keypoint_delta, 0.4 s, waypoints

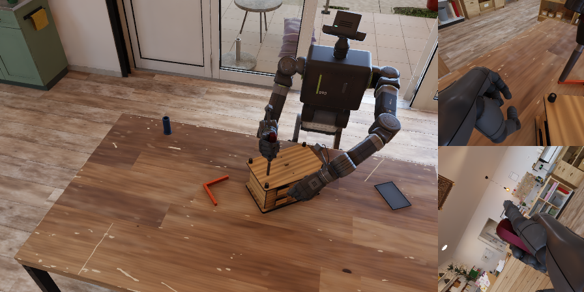R 217 879 917, 56 -28 -78, -83 -11 -55, 0, tips 66 97 77, 21 33 81, 5 28 66, -11 26 61, -27 36 71. L 273 1074 890, -40 82 41, 71 0 70, 5, tips 17 -33 106, 18 -62 108, 7 -43 74, -10 -40 66, -21 -40 59. Base. Camera 2065, -1 69 73, 100 1 0

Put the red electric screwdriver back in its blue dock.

R502498499501502500501502500t498499504i500499494m500501493r500502495l500501496 L502500499t500500500i500500500m500500500r500500499l500500500 B489480500
